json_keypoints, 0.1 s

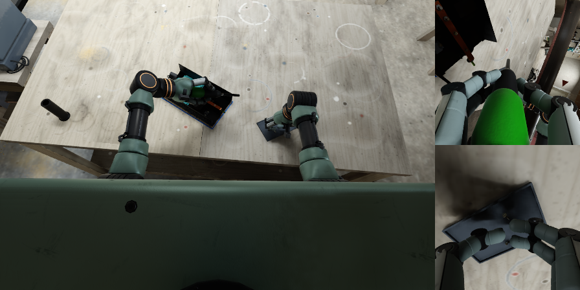R 503 -240 29, 12 8 -99, -2 100 7, 5, tips 0 -11 129, 12 10 131, -12 10 131. L 562 37 186, 31 -78 -55, 31 -47 83, 20, tips 0 19 144, 12 -17 146, -12 -20 146. Base. Camera 110 1 830, 36 0 -93, 1 -100 0
{"right": {"points": [488.9, -249.3, 147.6, 503.0, -252.5, 27.9, 502.5, -227.8, 29.7], "thumb": [0.0, -11.5, 129.4], "index": [11.5, 10.4, 130.8], "middle": [-11.5, 10.4, 130.9]}, "left": {"points": [525.1, 130.5, 251.8, 567.9, 28.0, 202.3, 555.7, 46.5, 169.4], "thumb": [0.0, 18.7, 144.4], "index": [11.5, -16.6, 145.9], "middle": [-11.5, -19.6, 145.9]}, "base": [0.0, 0.0, 0.000]}

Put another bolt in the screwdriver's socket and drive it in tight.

{"right": {"points": [487.7, -247.5, 133.5, 502.0, -250.6, 13.7, 501.4, -226.0, 15.6], "thumb": [0.0, -11.7, 130.0], "index": [11.5, 10.0, 130.5], "middle": [-11.5, 10.0, 130.6]}, "left": {"points": [525.0, 130.6, 252.6, 565.5, 31.5, 197.0, 557.8, 43.2, 176.2], "thumb": [0.0, -10.9, 128.8], "index": [11.5, 6.8, 135.6], "middle": [-11.5, 7.9, 133.6]}, "base": [0.0, -0.1, 0.000]}
